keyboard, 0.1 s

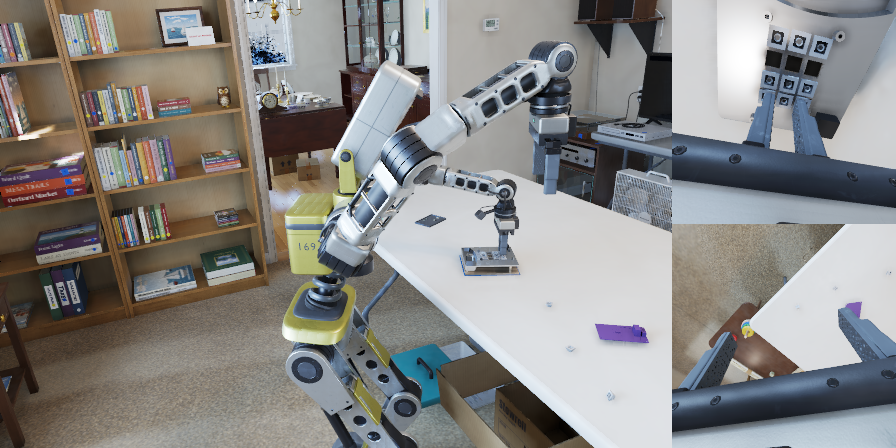R 363 303 923, 1 100 0, 19 0 98, 110. L 502 762 1582, -1 100 -1, 12 1 99, 21. Base. Camera 1580, -3 37 93, 100 8 0

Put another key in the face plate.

L> d1 r8 s8 q2
